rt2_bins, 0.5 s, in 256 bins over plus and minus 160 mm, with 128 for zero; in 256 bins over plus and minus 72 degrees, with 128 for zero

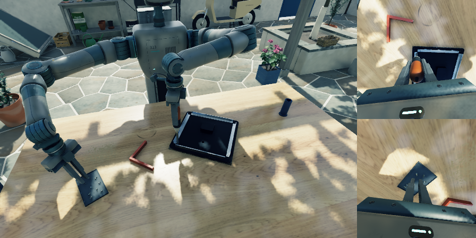R 682 -472 47, 16 23 -96, -80 60 1, 13. L 582 -42 187, 0 0 -100, -92 40 0, 36. Base. Camera 1224 -180 743, -74 17 -64, 25 97 -3

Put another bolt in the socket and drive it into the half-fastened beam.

0 128 127 124 128 128 128 228 128 128 128 128 128 128 255 128 128 128
